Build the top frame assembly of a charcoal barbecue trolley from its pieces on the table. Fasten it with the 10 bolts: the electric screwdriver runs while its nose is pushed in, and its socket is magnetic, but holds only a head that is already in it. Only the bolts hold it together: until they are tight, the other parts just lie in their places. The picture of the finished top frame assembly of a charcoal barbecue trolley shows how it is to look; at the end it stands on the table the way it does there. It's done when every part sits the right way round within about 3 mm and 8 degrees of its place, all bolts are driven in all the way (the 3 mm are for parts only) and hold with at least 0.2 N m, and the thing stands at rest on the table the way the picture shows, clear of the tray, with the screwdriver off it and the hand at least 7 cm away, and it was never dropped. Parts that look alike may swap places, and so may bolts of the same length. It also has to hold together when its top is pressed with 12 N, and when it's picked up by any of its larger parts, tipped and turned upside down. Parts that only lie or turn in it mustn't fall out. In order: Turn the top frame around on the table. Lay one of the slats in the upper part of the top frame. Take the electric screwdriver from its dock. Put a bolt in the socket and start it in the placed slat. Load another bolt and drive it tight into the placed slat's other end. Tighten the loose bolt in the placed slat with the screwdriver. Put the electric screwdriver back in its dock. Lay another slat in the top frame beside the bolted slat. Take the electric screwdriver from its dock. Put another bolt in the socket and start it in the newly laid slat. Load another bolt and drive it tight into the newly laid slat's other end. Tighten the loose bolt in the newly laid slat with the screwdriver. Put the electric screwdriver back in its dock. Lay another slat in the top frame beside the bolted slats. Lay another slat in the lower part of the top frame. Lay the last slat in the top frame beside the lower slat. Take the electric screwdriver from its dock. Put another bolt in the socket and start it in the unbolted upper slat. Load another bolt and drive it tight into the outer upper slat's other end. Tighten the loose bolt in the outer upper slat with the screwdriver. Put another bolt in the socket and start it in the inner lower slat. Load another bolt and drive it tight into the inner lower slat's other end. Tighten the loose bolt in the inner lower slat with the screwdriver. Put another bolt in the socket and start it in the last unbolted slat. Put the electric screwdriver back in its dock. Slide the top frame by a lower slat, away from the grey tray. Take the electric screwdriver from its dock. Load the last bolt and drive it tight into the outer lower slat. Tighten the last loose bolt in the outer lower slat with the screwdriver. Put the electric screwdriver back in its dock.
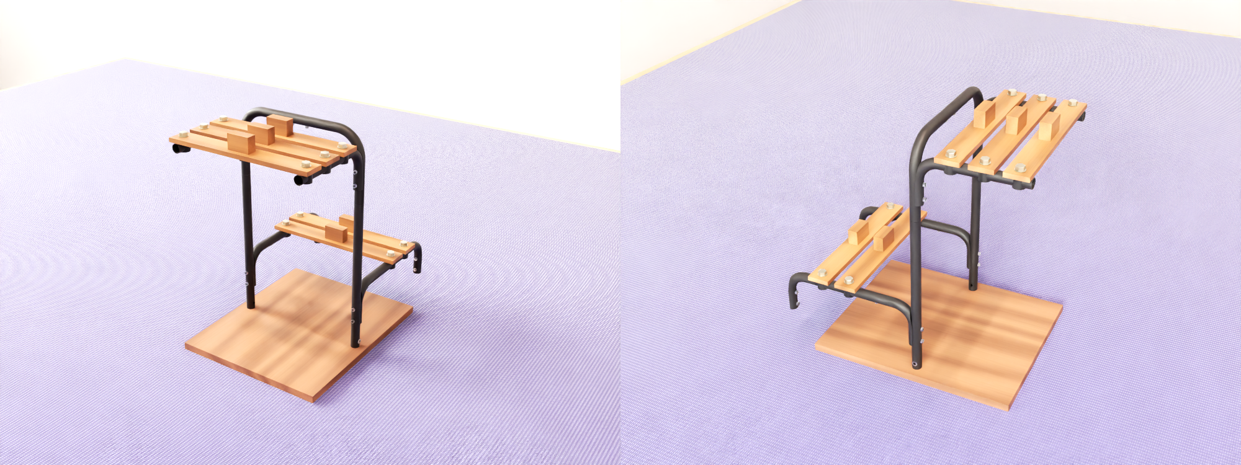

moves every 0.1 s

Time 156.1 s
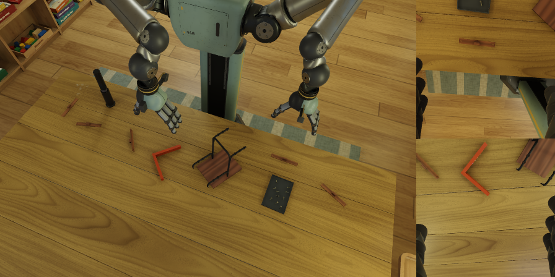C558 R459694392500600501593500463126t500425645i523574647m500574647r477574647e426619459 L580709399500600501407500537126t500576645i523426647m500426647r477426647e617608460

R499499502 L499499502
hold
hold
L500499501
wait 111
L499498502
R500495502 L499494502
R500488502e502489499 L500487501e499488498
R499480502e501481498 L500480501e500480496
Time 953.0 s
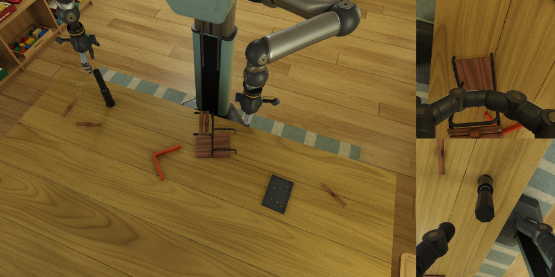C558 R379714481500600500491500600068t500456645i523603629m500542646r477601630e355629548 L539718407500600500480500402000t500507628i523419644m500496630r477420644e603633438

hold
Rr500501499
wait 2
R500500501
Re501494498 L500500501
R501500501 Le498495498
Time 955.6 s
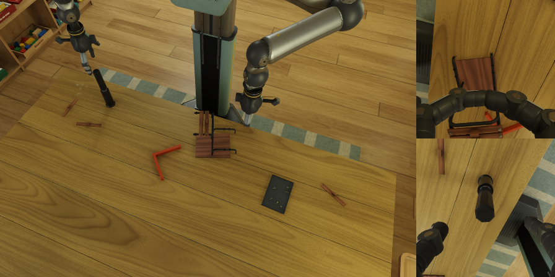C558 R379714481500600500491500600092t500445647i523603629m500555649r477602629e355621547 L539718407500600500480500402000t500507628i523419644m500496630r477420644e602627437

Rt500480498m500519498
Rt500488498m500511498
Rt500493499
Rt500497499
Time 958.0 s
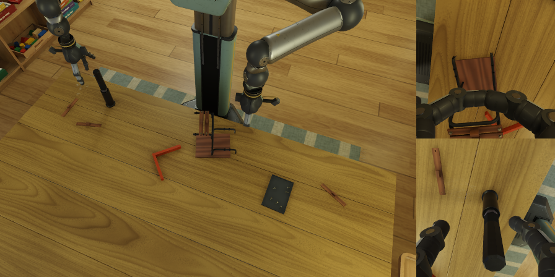C558 R366728479504600499503501600065t500450651i523590639m500533651r477591639e354627547 L539718407500600500480500402000t500507628i523419644m500496630r477420644e602627437

R478523498499506498500t500516495m500483492e499514497
R478523499500506498500t500488495i500513489m500517496r500513490
R478523499500506498500t500488496m500522498
R478523498499506498500t500490497m500520500e500515493
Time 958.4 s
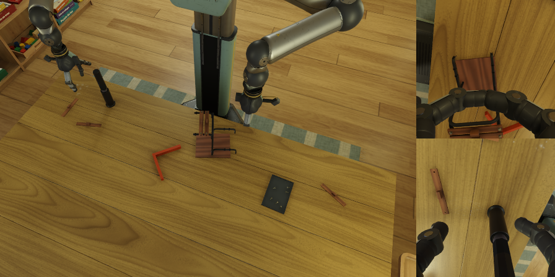C558 R356738478508600499512501599079t500447646i523599631m500543647r477599633e354632545 L539718407500600500480500402000t500507628i523419644m500496630r477420644e602628437

R479523497499506498500t500502498i500505496m500504499
R478523496499506498500t500508499m500497497
R478523495499506498500t500508499m500495496
R479525498500506498500t500508496m500495493
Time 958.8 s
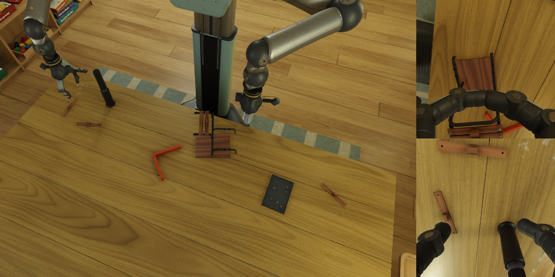C558 R347749476511599497521500598070t500453645i523603629m500541644r477601631e354637541 L539718407500600500480500402000t500507628i523419644m500496630r477420644e602628438

R479525498500506498500t500508492m500495494
R478525498500506498500t500509489m500495492
R478524498500506498500t500509487m500495493
R479523499500506498500t500510491m500495493
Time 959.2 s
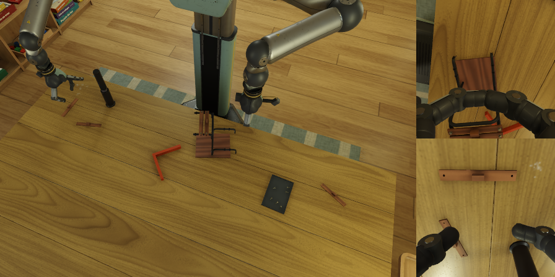C558 R337760475515599497529499596051t500465633i523603629m500534634r477601631e355644532 L539718407500600500480500402000t500507628i523419644m500496630r477420644e602628438

R481520499500505498500t500507494m500496495
R484517499500505499500t500505498m500496498
R488512499m500496499
R493507500499502500500t500503501m500495500
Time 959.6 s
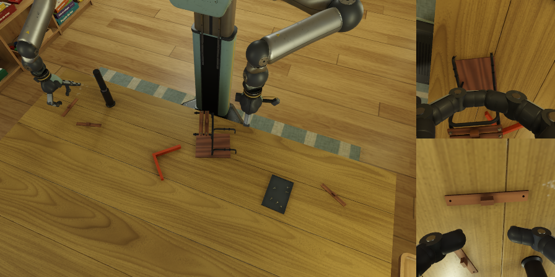C558 R330767474517599496535498594039t500471628i523603629m500529631r477601631e358650525 L539718407500600500480500402000t500507628i523419644m500496630r477420644e602628438

R497502501t500503501m500495500
R500499501r500502498
hold
hold
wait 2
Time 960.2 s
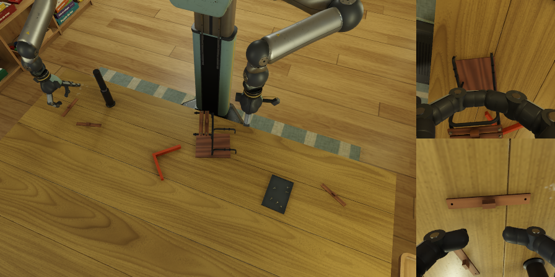C558 R330768474517598495536499593033t500474629i523603629m500524631r477601631e358651525 L539718407500600500480500402000t500507628i523419644m500496630r477420644e602628438

Rr500503497
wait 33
R501502501
R501505502t500501500m500499500r500502498
R502510503500501500500t500501499i500499501m500497499r500501499
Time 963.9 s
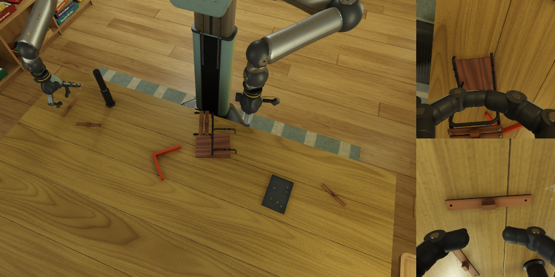C558 R330769474517598495536499593032t500474629i523603629m500524631r477601631e358652525 L539718407500600500480500402000t500507628i523419644m500496630r477420644e602628438

R502515504t500503499i500494505m500494498r500498501
R502519504t500504499m500494498r500495504
R502520504500501500500t500503499i500494505m500497499r500494504
R502517502t500500501i500504496m500503502r500508493
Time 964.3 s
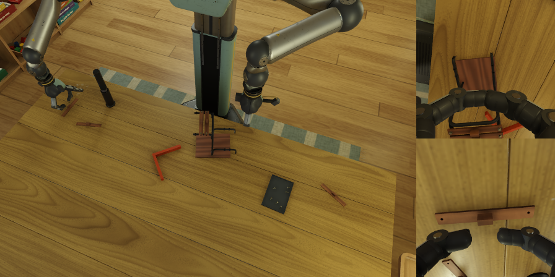C558 R330777476517598495537498593023t500478628i523597634m500519629r477593637e360658523 L539718407500600500480500402000t500507628i523419644m500496630r477420644e602628438

R502514501
R501509501
R501505501t500499500m500501500r500504496
R501501500r500503497
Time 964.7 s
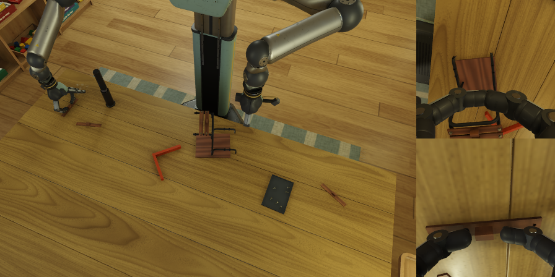C558 R331782476517598495537498593028t500477629i523602629m500522631r477601631e362662521 L539718407500600500480500402000t500507628i523419644m500496630r477420644e602628438

Rr500503497
R501499501
Ri500500501
hold
hold
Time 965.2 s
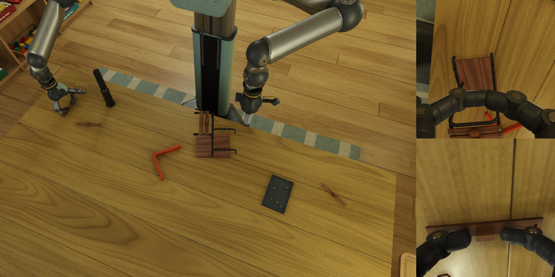C558 R331782475517598495537498593028t500477629i523603629m500522630r477600631e362662521 L539718407500600500480500402000t500507628i523419644m500496630r477420644e602628438

Ri500499500
hold
Ri500501499
Ri500502498
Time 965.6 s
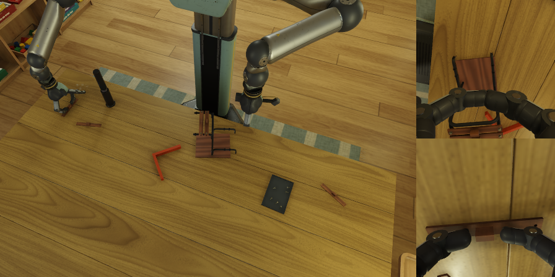C558 R331782476517598495537498593028t500477629i523600632m500522630r477600631e362662521 L539718407500600500480500402000t500507628i523419644m500496630r477420644e602628438

hold
Ri500504496
Ri500504496
Ri500503498
hold
Ri500503497
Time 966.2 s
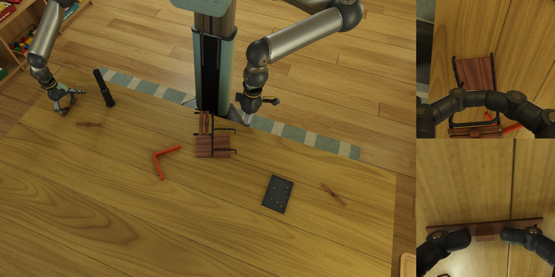C558 R331782476517598495537498593028t500477629i523601631m500522630r477600631e362662521 L539718407500600500480500402000t500507628i523419644m500496630r477420644e602628438

Ri500502498
hold
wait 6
R501500501t500501500m500499500r500502498
hold
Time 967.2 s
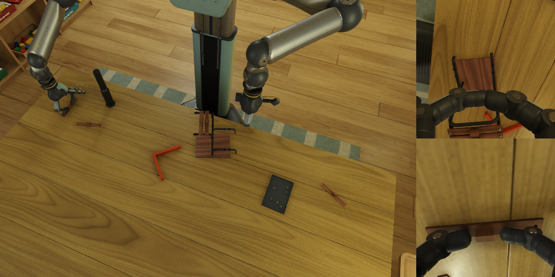C558 R331782476517598495537498593027t500477629i523603629m500522630r477600631e362662521 L539718407500600500480500402000t500507628i523419644m500496630r477420644e602628438

hold
Rt500502499i500498502m500496498r500501499
Rt500504499i500494505m500494498r500498502
R501499501t500504498i500494505m500494497r500495504
Rt500504499i500494505m500495499r500494505
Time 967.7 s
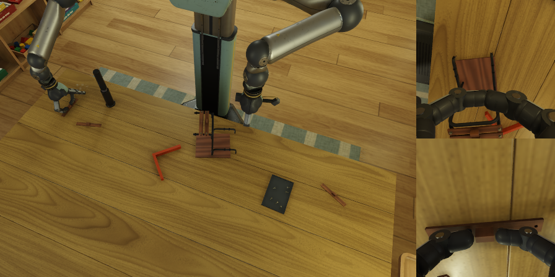C558 R331782476517598495537498593019t500480628i523598633m500516628r477597634e362662521 L539718407500600500480500402000t500507628i523419644m500496630r477420644e602628438

R501500501t500503499i500494505m500496499r500494505
Ri500494505m500498500
Rt500503499i500494505m500498499r500496502
Rt500504499i500493505m500496499
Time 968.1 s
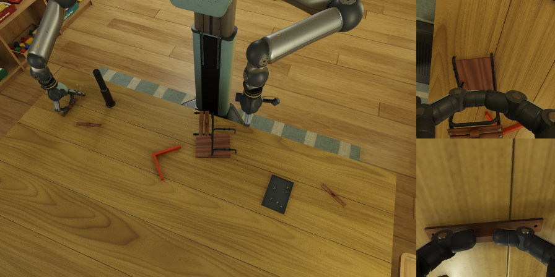C558 R331782476517598496537498593015t500482627i523596635m500514628r477589640e362662520 L539718407500600500480500402000t500507628i523419644m500496630r477420644e602628438

R501499500i500493505
Rm500495499r500502498
Rt500504499
Ri500493505m500494498
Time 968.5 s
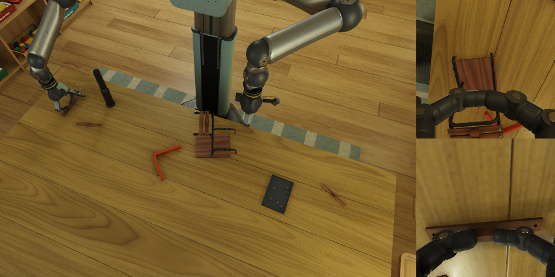C558 R331782476517598496537497593014t500483628i523595636m500514629r477585643e362662520 L539718407500600500480500402000t500507628i523419644m500496630r477420644e602628438

hold
hold
Ri500494504e504506498
hold
hold
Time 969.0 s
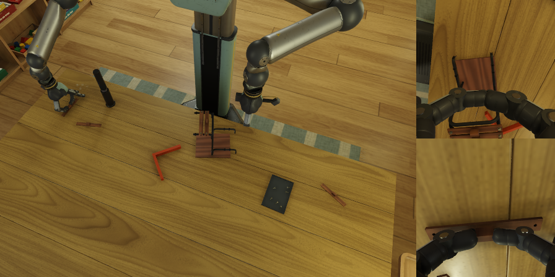C558 R331782476517598496537497593013t500483628i523594636m500514629r477584643e363663520 L539718407500600500480500402000t500507628i523419644m500496630r477420644e602627437

Ri500493504
hold
hold
hold
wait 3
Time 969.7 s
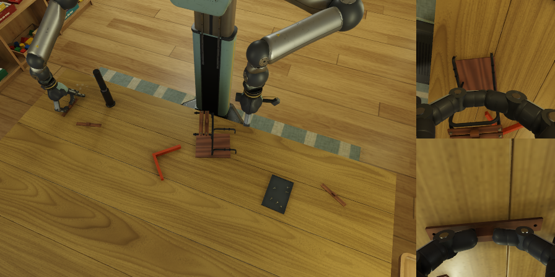C558 R331782476517598496537497593013t500483628i523593636m500514629r477584643e363663520 L539718407500600500480500402000t500507628i523419644m500496630r477420644e602628437

R501498500t500504499
R501494500
R503486500i500493504
R506477500i500493504m500493497
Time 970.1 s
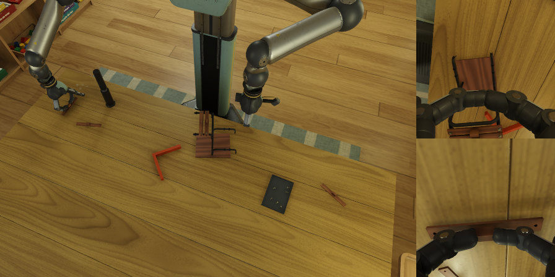C558 R331778475517598495537498593013t500483629i523587640m500514629r477584643e362660522 L539718407500600500480500402000t500507628i523419644m500496630r477420644e602628438

R510469498499499500500i500493504
R515463496500499500500i500493504
R520460494500499500500i500493503
R523459493500498500500i500496502
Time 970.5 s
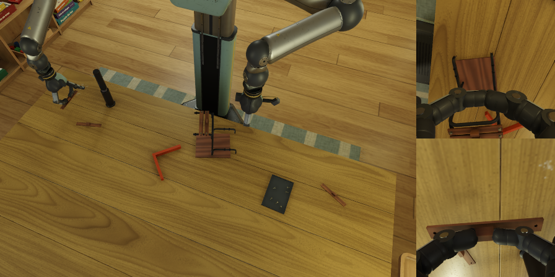C558 R338763473516599495536499593013t500483629i523579645m500514629r477584643e357650530 L539718407500600500480500402000t500507628i523419644m500496630r477420644e602628438

R525458492
R526456491
R525456491501498499500
R524457492
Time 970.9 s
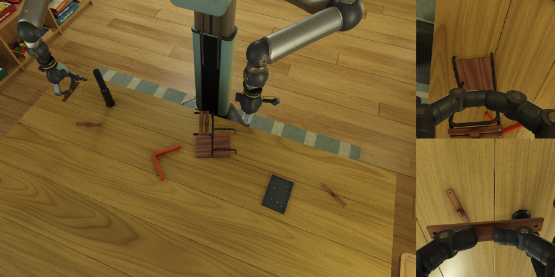C558 R349744469517599496533499594013t500483629i523578645m500514629r477584643e354641536 L539718407500600500480500402000t500507628i523419644m500496630r477420644e602628437

R524457492500498500500
R524458493e500483500
R527462491500498500500 Le498499499
R531468489501498499500e502487490
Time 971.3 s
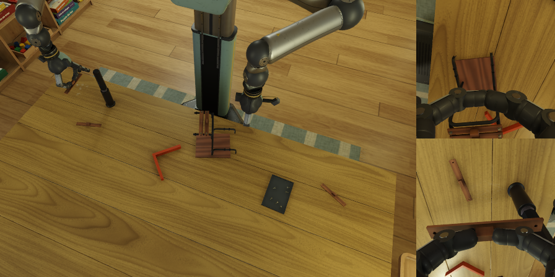C558 R360728465516599496531499595013t500483629i523578645m500514629r477584643e354635539 L539718407500600500480500402000t500507628i523419644m500496630r477420644e602626437

R536477487501497499500
R541481484500497500500
R546491485500497500500
R549496484500497500500
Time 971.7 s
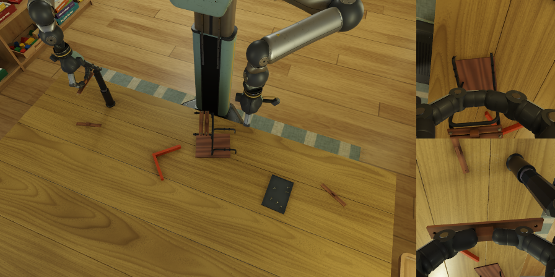C558 R378721459516599497527499596013t500483629i523578645m500514629r477584643e355631533 L539718407500600500480500402000t500507628i523419644m500496630r477420644e602628438

R549499484500497500500
R549501485500497499500
R547501485500497499500e510498468
R546501485500497500500 Le498498498
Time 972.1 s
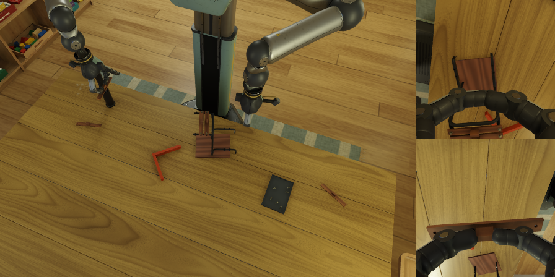C558 R398721452517599498523498597013t500483629i523578645m500514629r477584643e359631520 L539718407500600500480500402000t500507628i523419644m500496630r477420644e602627437

R545501485500497500500
R546502486500497500500m500494497
R546500485499497500500e518499466
R546501486500497499500
